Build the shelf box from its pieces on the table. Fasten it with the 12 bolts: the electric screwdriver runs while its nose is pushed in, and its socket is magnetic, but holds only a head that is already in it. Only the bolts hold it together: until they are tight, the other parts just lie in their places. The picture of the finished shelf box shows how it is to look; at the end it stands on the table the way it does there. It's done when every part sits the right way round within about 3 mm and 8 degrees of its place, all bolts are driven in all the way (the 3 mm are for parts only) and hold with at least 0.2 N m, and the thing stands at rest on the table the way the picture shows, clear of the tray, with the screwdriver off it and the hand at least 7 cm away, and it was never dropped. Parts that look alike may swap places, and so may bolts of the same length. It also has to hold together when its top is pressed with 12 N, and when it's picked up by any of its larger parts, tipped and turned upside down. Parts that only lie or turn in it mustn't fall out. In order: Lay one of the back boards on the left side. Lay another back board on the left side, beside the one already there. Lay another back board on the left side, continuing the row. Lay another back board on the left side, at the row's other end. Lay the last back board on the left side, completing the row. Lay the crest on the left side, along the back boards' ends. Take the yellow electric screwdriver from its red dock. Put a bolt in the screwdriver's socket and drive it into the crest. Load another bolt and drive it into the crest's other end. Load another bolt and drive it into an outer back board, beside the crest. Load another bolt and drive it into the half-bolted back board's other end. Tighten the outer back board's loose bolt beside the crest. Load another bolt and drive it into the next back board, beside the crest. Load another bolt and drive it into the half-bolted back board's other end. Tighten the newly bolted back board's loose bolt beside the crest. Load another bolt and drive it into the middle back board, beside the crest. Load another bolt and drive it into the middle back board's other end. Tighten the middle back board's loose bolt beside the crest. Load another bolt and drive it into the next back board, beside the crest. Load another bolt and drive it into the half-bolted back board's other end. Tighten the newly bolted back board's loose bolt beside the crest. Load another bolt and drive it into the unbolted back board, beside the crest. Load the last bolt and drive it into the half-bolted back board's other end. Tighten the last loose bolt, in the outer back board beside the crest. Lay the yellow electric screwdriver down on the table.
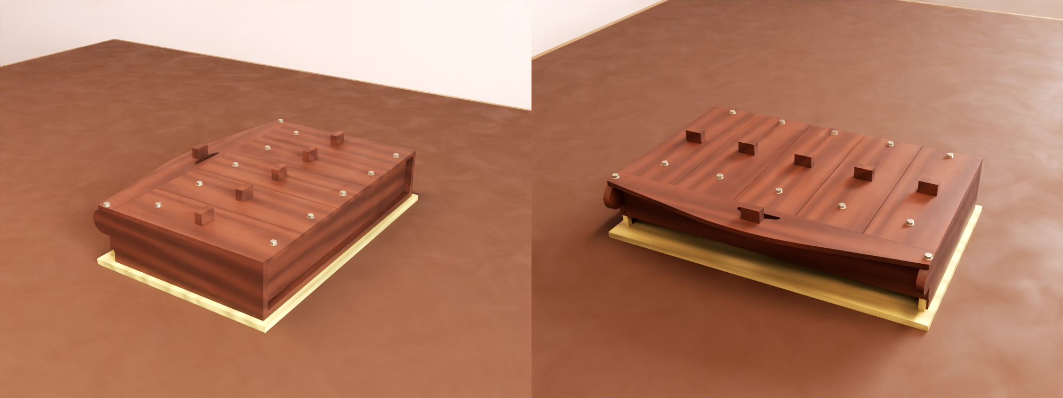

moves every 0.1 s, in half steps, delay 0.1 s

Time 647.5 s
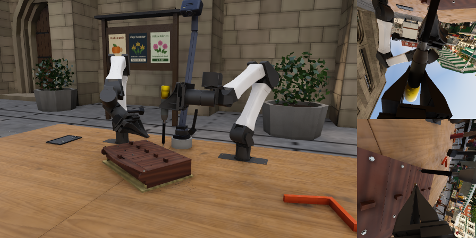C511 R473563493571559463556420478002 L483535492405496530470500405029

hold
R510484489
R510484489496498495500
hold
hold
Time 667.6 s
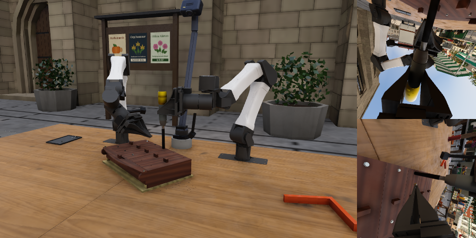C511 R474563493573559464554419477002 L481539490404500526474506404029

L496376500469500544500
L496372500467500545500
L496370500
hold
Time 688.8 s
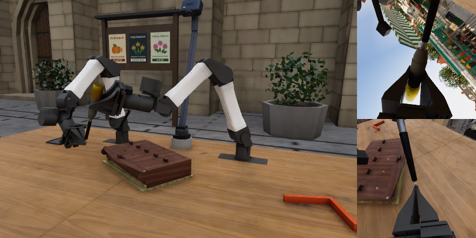C511 R413568478556556439428498431002 L425530463411477461526543414029

hold
hold
hold
hold
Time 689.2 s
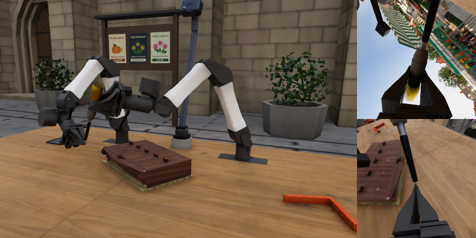C511 R413567478557556439427499432002 L425530462411477461527544414029

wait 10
R496492495499502494500
R501488493494498496500 L505414502493500529500
R506482489488496499500 L511412500492500527500
R508480488485494500500 L513412501
R508478488
hold
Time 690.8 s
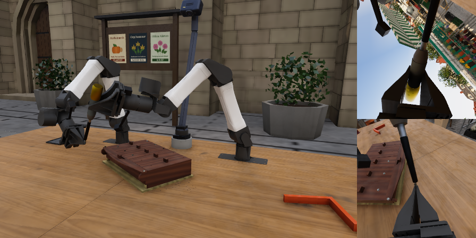C511 R413567477557555439428499431002 L425530462411477461527544414029

hold
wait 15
R503486497492498497500 L511412504
R501486497494498496500
R501484497
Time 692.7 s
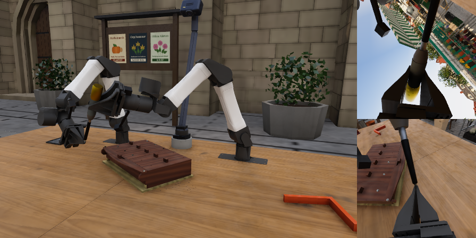C511 R414566477558553438428497431002 L425530462411477461527544414029

R501482497493498494500 L511416504493500525500
R503478497491498495500 L507430506494502520500
R505472496489496494500 L504444509495502518500
R507468495486496493500 L501460513497504512500
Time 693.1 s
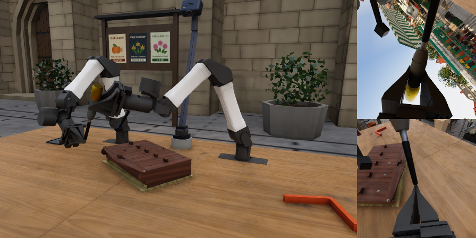C511 R414565477558552438428498431002 L425530462411477461527544414029

R508464492484496494500 L499470513498504510500
R510464487483494496500 L499470512497504508500
R509466485481494497500
R509468485483494501500
R509468485481494502500
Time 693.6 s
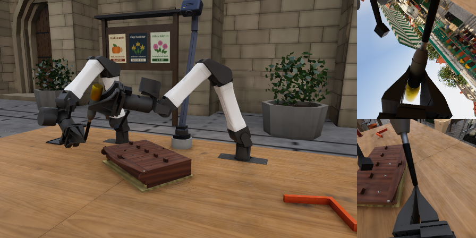C511 R414565477559551438428497430002 L424530463411477461526544414029

hold
R509468485
hold
hold
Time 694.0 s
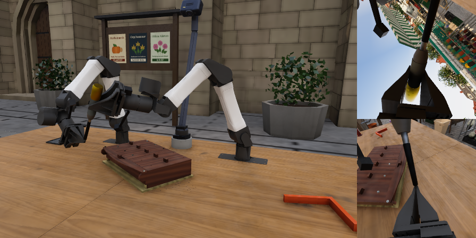C511 R414565476559551437429496430002 L425530463411477461526544414029

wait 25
R509470490
hold
hold
hold
hold
hold
hold
hold
hold
hold
hold
hold
hold
hold
hold
hold
hold
R509470490486494497514
R509470490486494497510
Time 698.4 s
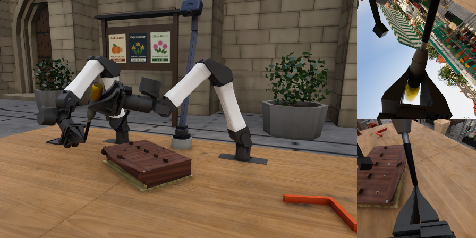C511 R414564476559551437429495430002 L425530462411477461527543414029

hold
hold
R499480492490498502500 L505442511496504517500
R495486493493500503500 L516400506493504525500
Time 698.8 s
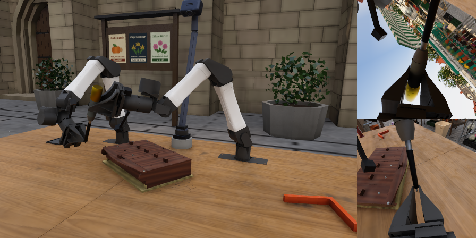C511 R415563476560549437430495429012 L424531462411479461527543414029

R491494495495500504500 L524370505489504531500
R489506500497500503500 L528354503485506531500
R486520504501500506500 L538354507478514525500
R480534509503500512500 L552368510470524515500
R467548514506502519500 L574386509457534506500
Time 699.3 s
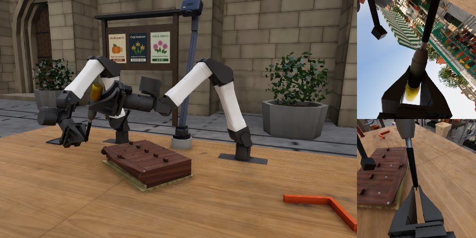C511 R415563476560548436430493429012 L426529461410478462526542413029

R445556520509504531500 L602402503447542499500
R427554528510504542500 L622428503438548494500
R410552539510502552500 L630452508436550489500
R395550548510502559500 L636470521436554489500
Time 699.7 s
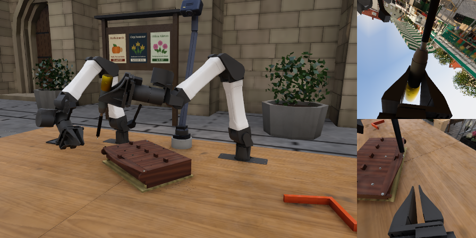C511 R409569478553556436429487431012 L437523458405479479515526405029

R384548560512500562500 L642480534438556488500
R385550570517498563500 L638484542443554490500
R390550577522496560500 L629486540449548494500
R394548586525494557500 L605494530461538495500
